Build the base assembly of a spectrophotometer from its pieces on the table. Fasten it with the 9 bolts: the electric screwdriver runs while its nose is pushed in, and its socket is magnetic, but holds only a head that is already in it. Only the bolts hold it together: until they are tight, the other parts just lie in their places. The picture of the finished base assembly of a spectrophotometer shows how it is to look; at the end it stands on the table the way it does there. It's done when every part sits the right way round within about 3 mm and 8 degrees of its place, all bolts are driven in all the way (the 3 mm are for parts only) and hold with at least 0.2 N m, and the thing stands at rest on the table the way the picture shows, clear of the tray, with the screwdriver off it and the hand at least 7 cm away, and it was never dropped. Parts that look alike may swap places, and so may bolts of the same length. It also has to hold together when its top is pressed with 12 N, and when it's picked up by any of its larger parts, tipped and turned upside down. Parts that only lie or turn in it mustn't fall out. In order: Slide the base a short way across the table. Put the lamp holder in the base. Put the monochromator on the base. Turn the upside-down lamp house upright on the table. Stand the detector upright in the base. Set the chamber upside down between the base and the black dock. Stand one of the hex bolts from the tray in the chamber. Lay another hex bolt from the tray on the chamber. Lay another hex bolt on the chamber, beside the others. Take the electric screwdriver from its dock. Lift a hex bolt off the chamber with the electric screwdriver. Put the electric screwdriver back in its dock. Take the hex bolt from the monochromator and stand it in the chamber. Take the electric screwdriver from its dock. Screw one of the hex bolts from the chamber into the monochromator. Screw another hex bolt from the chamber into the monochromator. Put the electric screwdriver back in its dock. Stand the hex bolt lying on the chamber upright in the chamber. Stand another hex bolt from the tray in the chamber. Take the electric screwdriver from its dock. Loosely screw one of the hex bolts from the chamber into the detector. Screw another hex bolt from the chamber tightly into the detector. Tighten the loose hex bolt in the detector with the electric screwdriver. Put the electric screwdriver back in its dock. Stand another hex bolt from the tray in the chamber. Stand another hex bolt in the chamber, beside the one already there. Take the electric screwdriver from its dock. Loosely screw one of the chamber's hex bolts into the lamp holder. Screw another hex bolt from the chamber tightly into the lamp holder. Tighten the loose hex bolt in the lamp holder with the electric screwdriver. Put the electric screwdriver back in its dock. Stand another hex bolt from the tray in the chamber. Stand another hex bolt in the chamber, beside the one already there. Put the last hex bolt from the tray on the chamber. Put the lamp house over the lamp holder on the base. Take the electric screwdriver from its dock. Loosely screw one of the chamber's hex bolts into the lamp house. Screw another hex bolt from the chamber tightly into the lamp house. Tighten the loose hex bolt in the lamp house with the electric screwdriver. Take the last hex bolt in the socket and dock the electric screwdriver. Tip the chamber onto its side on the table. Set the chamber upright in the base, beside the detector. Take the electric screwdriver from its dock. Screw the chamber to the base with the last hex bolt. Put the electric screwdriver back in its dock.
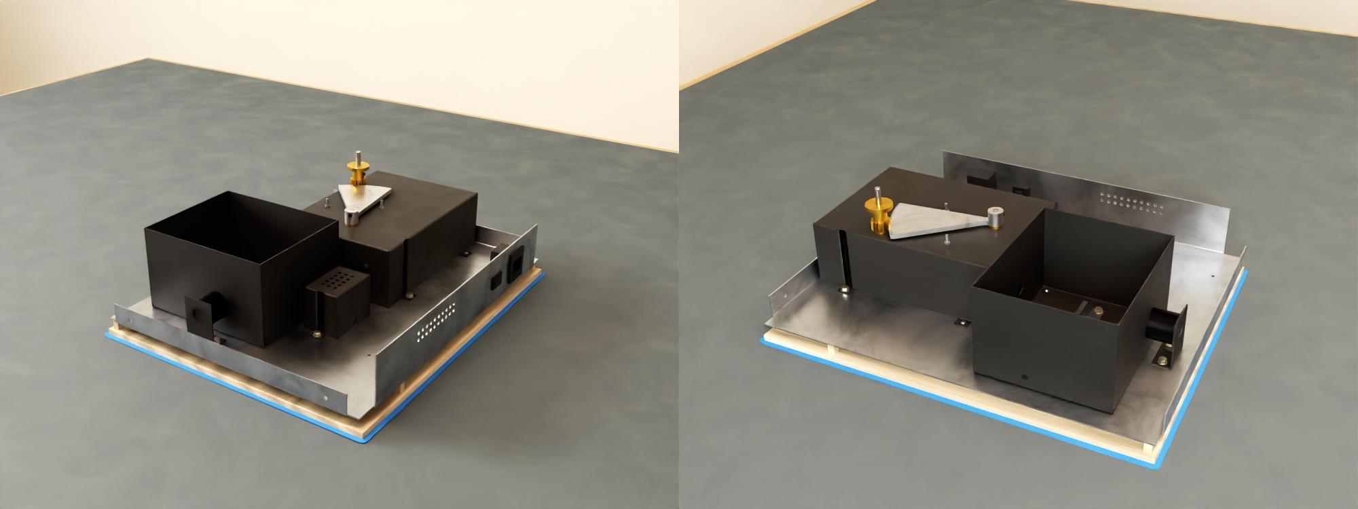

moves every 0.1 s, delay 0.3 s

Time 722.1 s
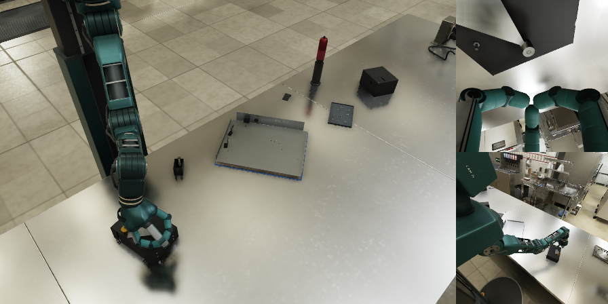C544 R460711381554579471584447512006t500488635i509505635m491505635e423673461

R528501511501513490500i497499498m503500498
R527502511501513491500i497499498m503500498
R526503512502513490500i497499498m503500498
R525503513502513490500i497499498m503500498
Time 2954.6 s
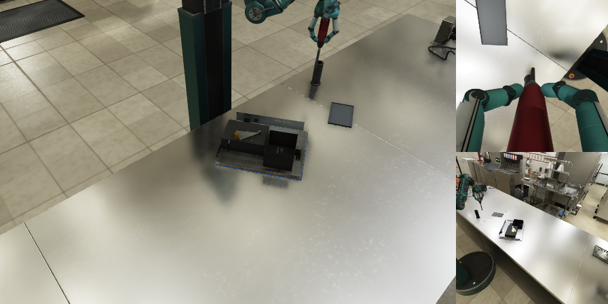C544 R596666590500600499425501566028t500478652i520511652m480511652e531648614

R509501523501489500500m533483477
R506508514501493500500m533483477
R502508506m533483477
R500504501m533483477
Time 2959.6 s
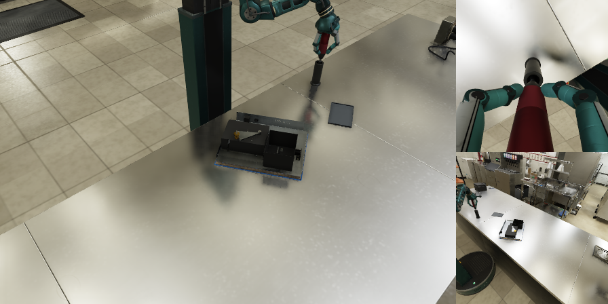C544 R604694607500600500409500542028t500478652i520511652m480511652e523650617

R500505500i468481477m533483477
Ri468481477m533483476
Rm533483477
Ri468481477m533483477
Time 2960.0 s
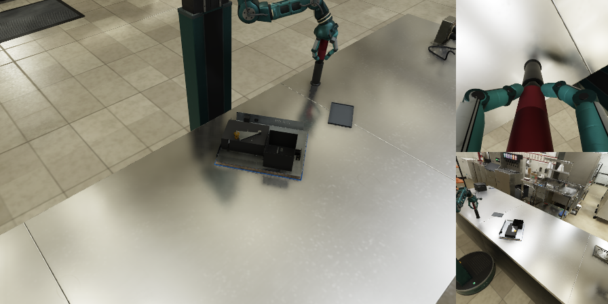C544 R603698607500600501410500543028t500478652i520511652m480511652e522650617

Rt500522489i469482479m531483478
R502500500t500511496i484490492m517491492
Rt500499500i499500500m501500500
R502500500i501500500m499500500
Rt500499500i501501500m499501500
Rt500498499i501500499m499501499
Rt500497499i501501499m498501499
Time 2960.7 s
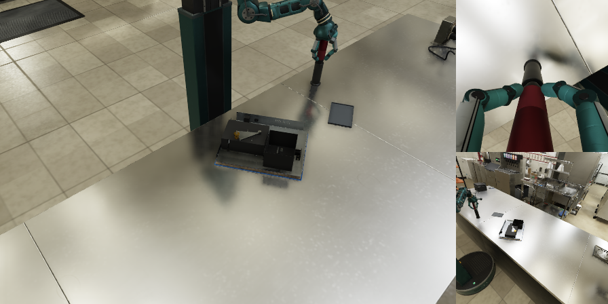C544 R603698607500600501410500543031t500476652i521512652m479512652e522650617

Rt500493500i505503500m494503500
Rt500494501i506503500
Rt500495501
Ri501501500
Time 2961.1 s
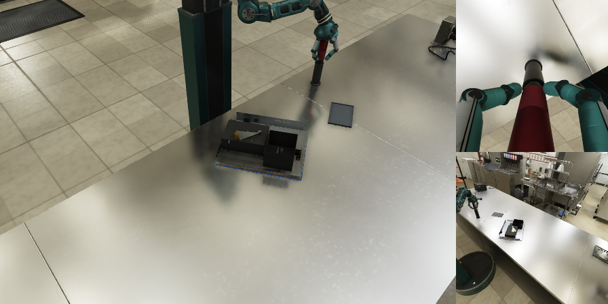C544 R604699607501600501409500543036t500474651i524514652m477513652e522650617

Rt500494500i504503500m495503500
Rt500493500i505503500m494503500
hold
Ri502501500
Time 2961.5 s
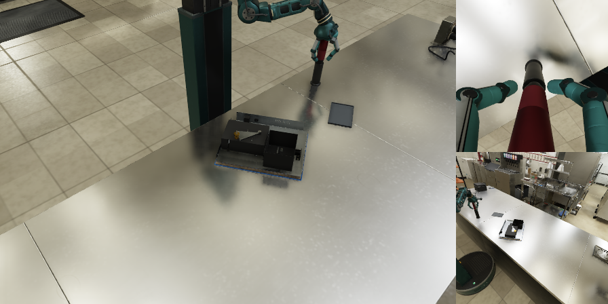C544 R604699607501600501409501543048t500468652i529516652m473516652e522650617

hold
hold
hold
hold
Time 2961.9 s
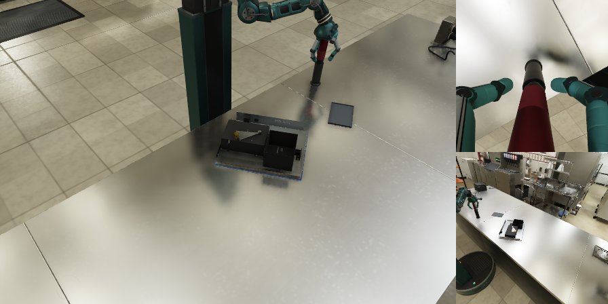C544 R604699607501600501409500543060t500461652i533519652m467519652e522650617

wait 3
R500500500
R500496500
R500491500
R501483500
R500475500
R500465500
R500458500
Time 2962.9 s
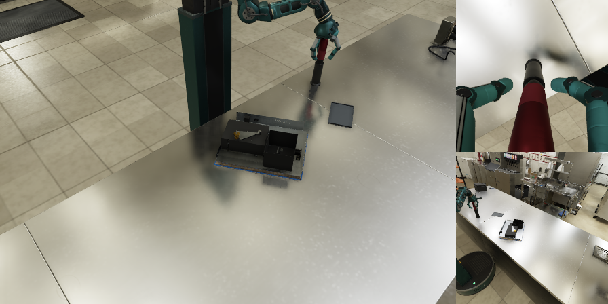C544 R604695607501600501409501542060t500461652i533519652m467519652e523650617

R500457499
R500459499
R500467499
R500477500
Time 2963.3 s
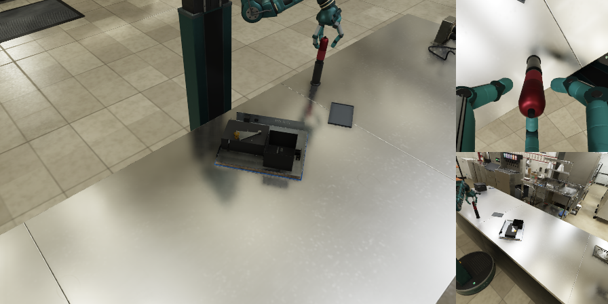C544 R604678607501600500409501542060t500461652i533519652m467519652e528649617

R500488500
hold
R500500500
hold
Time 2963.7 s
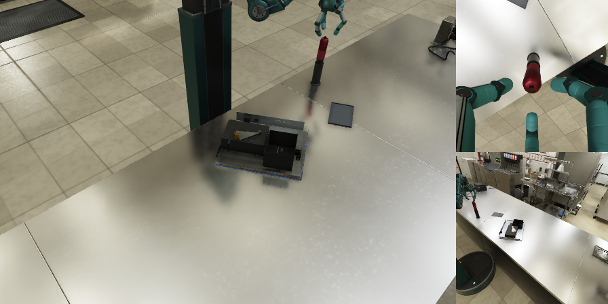C544 R604667607501600501409501543060t500461652i533519652m467519652e533648617

hold
hold
hold
hold
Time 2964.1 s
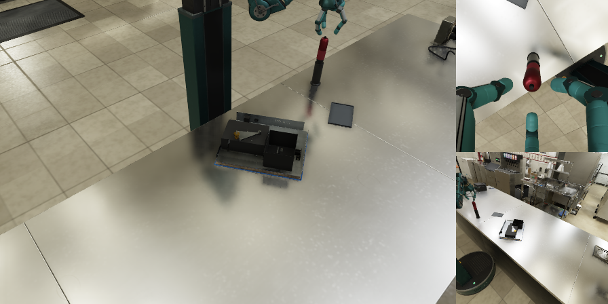C544 R604667607501600501409500543060t500461652i533519652m467519652e533648617

hold
hold
hold
hold
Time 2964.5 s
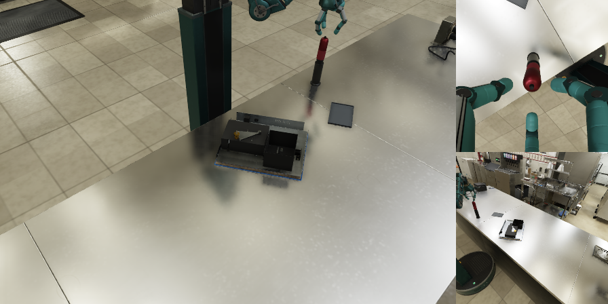C544 R604667607501600501409500543060t500461652i533519652m467519652e533648617

done
